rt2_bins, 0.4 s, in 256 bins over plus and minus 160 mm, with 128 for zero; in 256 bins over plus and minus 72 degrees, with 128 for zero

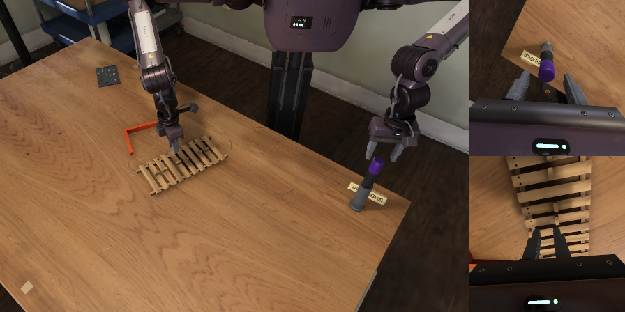R 326 -439 87, 0 0 -100, 86 52 0, 21. L 495 178 249, 0 0 -100, -11 -99 0, 56. Base. Camera 1144 -218 964, -66 -1 -75, -2 100 1

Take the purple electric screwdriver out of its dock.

0 128 128 128 128 128 128 207 128 129 91 127 128 128 153 128 128 128
